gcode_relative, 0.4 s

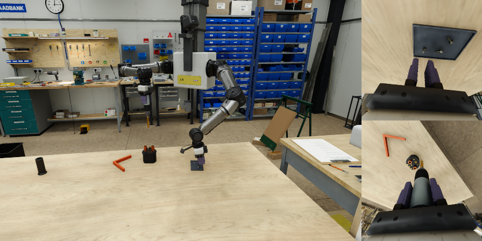R 520 -73 385, 0 0 -100, -100 -9 0, 37. L 504 321 52, -8 20 -98, -91 -41 0, 18. Base. Camera 1534 801 689, -81 -49 -32, -52 86 -1

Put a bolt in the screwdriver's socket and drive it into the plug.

T1 G91 G1 X0.0 Y0.0 Z0.0 A0.0 B0.0 C0.0 S0.2
T2 G91 G1 X-1.5 Y0.6 Z-21.1 A-0.2 B0.1 C-1.5 S16.4
